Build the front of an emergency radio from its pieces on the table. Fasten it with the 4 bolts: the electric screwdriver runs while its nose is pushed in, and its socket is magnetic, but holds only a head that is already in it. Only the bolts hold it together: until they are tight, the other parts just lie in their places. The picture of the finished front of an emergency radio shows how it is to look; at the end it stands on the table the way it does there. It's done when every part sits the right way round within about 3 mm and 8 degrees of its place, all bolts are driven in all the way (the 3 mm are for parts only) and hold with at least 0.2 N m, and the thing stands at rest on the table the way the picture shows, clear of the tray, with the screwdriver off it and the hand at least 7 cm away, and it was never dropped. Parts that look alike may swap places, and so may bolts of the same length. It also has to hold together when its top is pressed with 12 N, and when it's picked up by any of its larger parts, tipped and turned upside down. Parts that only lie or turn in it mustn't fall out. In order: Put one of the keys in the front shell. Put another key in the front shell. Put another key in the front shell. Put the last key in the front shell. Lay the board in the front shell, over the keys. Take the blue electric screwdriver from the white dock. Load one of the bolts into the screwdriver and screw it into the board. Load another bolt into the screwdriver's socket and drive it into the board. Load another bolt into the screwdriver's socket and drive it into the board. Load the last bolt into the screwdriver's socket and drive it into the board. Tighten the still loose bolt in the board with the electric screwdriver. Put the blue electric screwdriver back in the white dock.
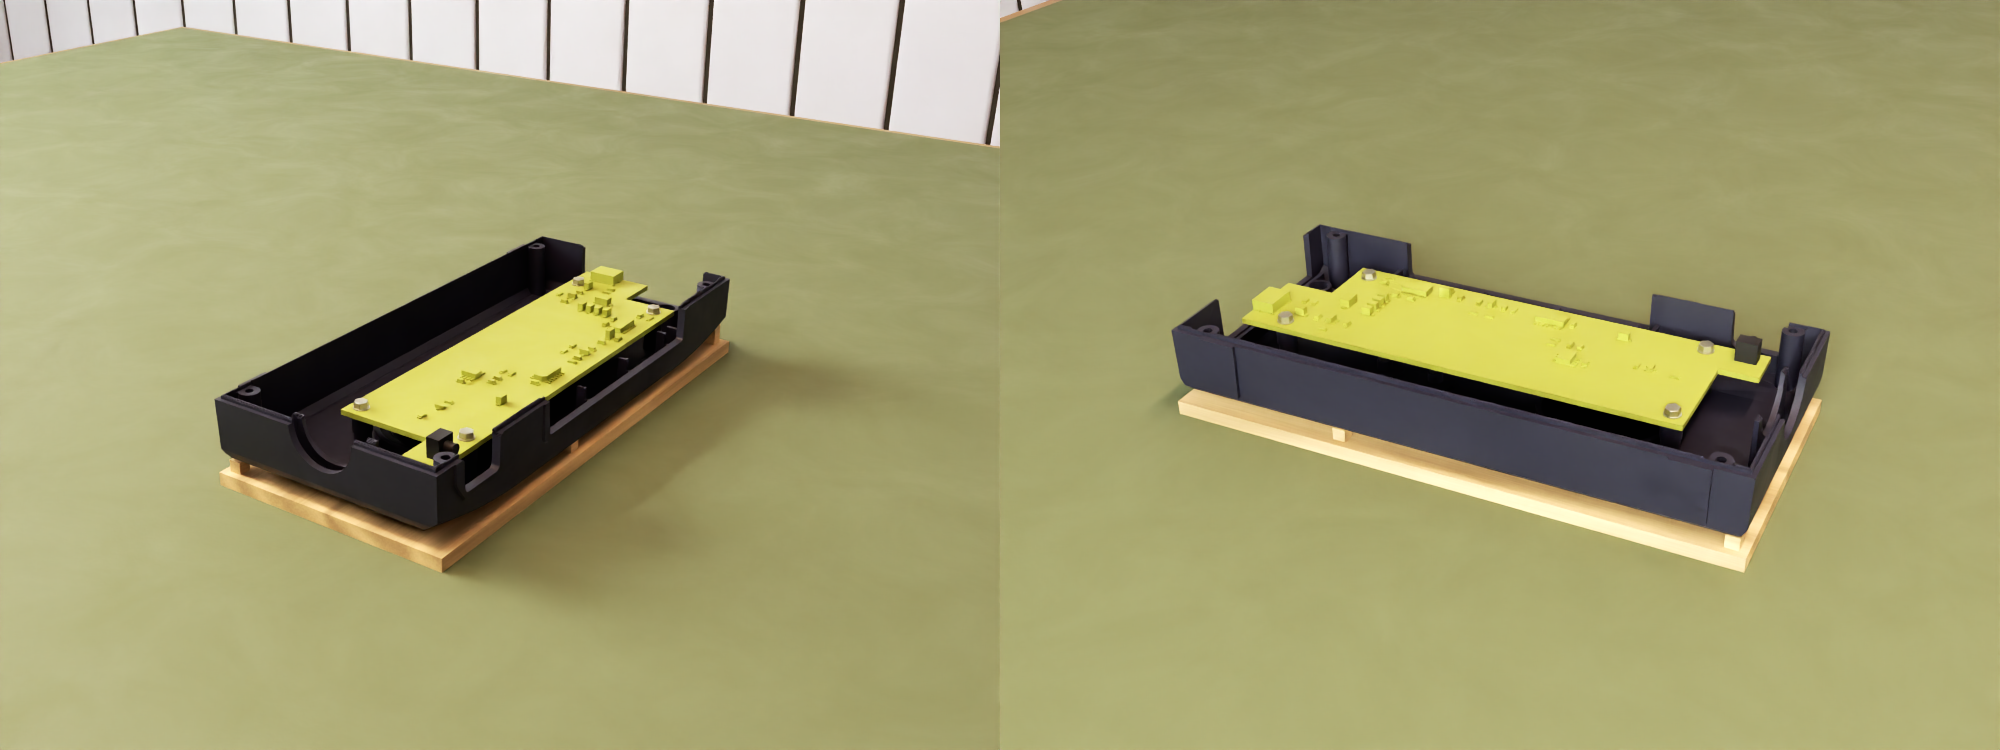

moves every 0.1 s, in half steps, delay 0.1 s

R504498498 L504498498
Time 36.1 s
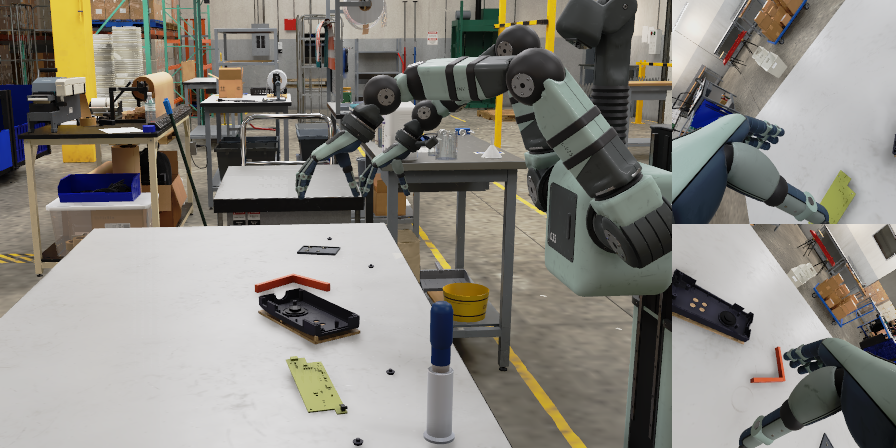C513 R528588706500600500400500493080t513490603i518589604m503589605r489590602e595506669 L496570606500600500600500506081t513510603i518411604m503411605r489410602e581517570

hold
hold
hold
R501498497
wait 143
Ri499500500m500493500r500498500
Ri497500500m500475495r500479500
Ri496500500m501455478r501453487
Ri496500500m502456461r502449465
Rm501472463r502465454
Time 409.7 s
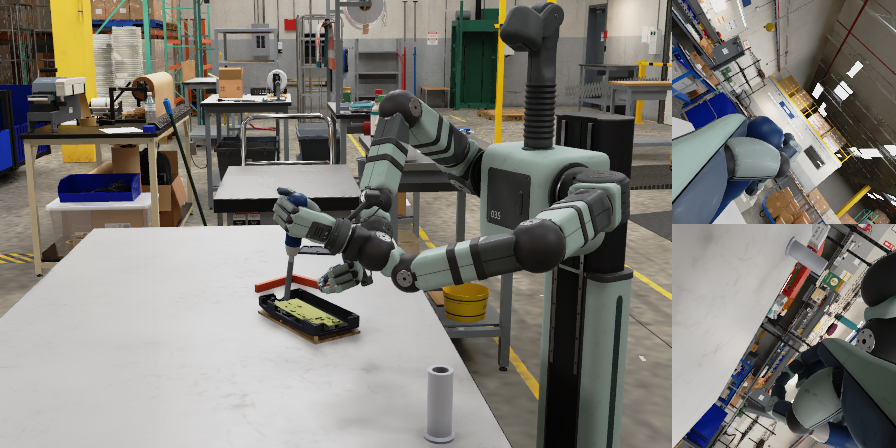C513 R492615600414533461541498409000t515532591i516542592m506538553r492536547e535539682 L473569593429457555556512582000t530447586i516470565m505473563r493477559e585586571

R505500491497486512500e480526501
R505500496497490508500
R502500499498494505500
hold
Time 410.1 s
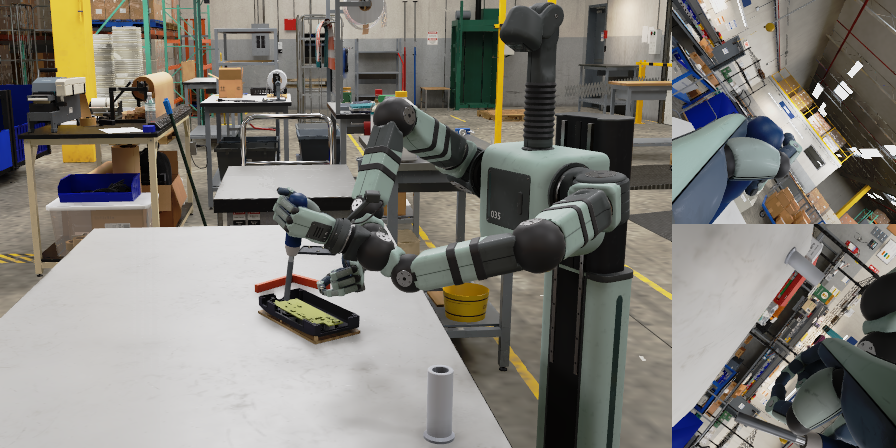C513 R493615597415525453549500413000t515532591i516542592m506538553r492536547e532543682 L473569593429457555556512582000t530447586i516470565m505473563r493477559e585586571

hold
R503498501498500501500
hold
hold
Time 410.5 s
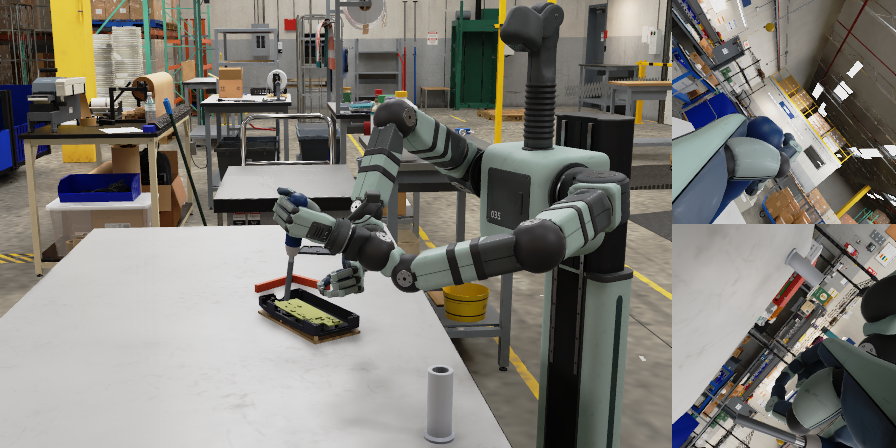C513 R493615597416524452549500413000t515532591i516542592m506538553r492536547e532544682 L474569593429457555556512582000t530447586i516470565m505473563r493477559e585586571

hold
hold
hold
Lt497490494
Lr500487480
hold
hold
hold
hold
hold
Li501493477r499487480
hold
Lt498490494
hold
hold
Lr498487480
hold
hold
Li500493477
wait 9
Lr499487480
hold
hold
R502500504
R502506504 Lt498490493m501491479
R502514504
R499520503
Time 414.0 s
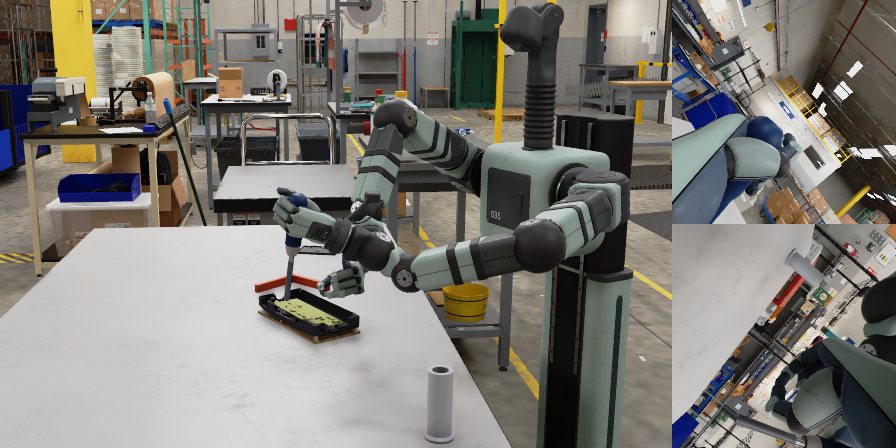C513 R493616597416524452549500413000t515532591i516542592m506538553r492536547e532544681 L474569593429457555556512582000t530447587i516470565m505473563r493477559e585586571

R499526503e482530500
R494526501500496500500e471538510
R486524503500492500500
R474514502500486500500
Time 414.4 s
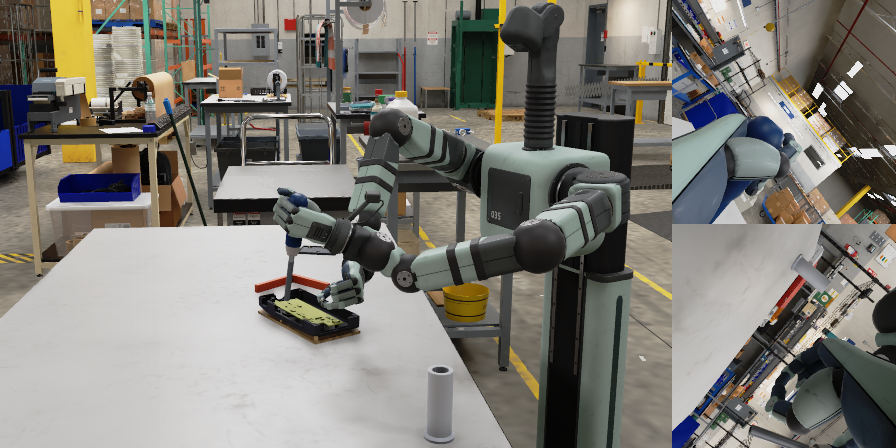C513 R492621597416524451550500413000t515532591i516542592m506538553r492536547e529549681 L474569593429457555556512582000t530447586i516470565m505473563r493477559e585586571

R467504501500482500500 Li501493477
R462500501500480500500
R460500500500478500500 Lr500487480
R460498500498478501500
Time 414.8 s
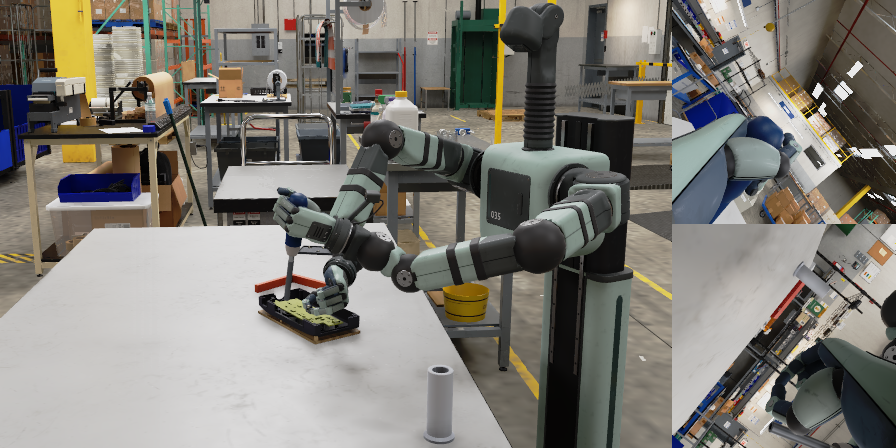C513 R485624596422525442560500420000t515532591i516542592m506538553r492536547e525555683 L474569593429457555556512582000t531447586i517470565m505473563r493477559e585586571

R464496500498480501500
R473494500500486500500 Lm500492478
R483492502500490500500
R493492504 Li500493477r499487480
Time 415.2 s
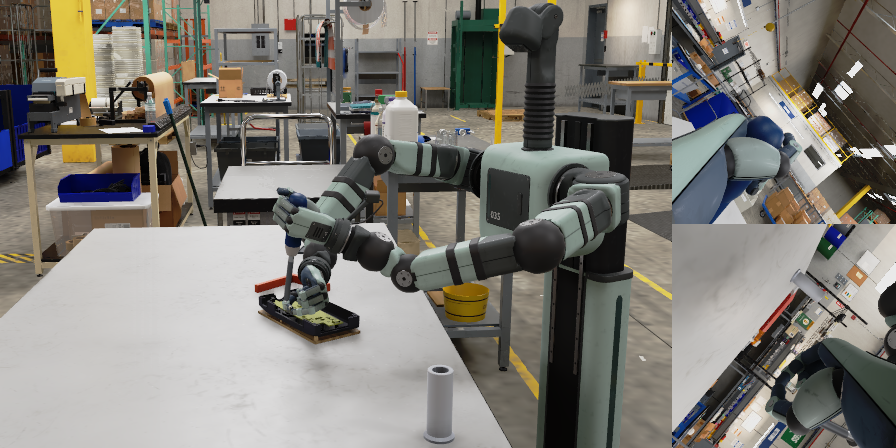C513 R478623595431524431571500429000t515532591i516542592m506538553r492536547e521563685 L473569594429457555556512582000t531447586i517471565m505473563r493477560e585586571

R499494503
hold
Lr498487480
hold
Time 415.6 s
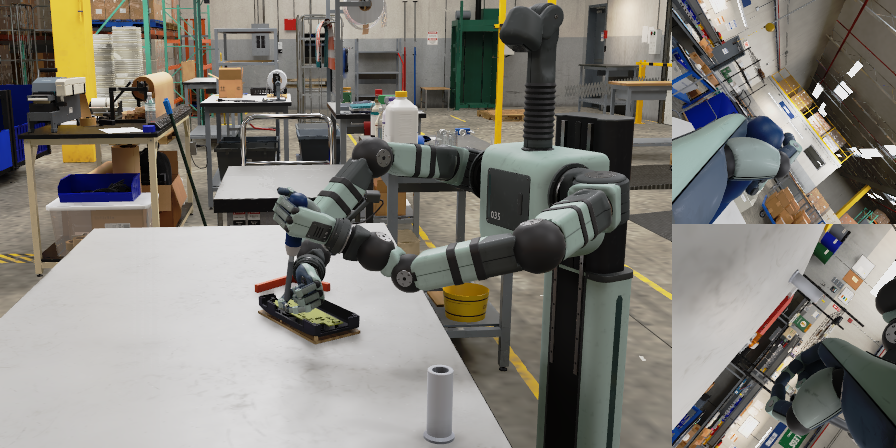C513 R476622595433524430572500431000t515532591i516542592m506538553r492536547e520564685 L474569593429457555556512582000t531447586i516470565m505473563r493477560e585586571

Lm500491479
hold
hold
hold
hold
hold
R502496504
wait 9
Lr499487481
R502496504
R502492504
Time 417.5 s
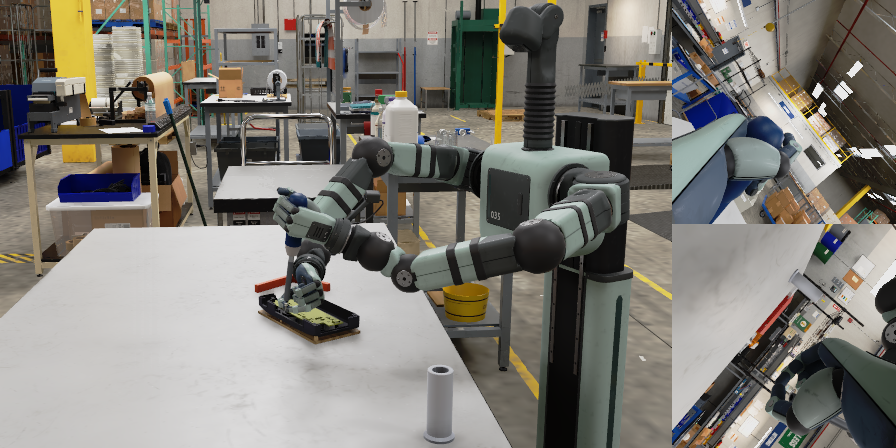C513 R476622595433524430572500431000t515532591i516542592m506538553r492536547e520564685 L474569594429457555556512582000t531447586i516470565m505473563r493477560e585586571

R501490506
R501490506
R501490506
R502490504
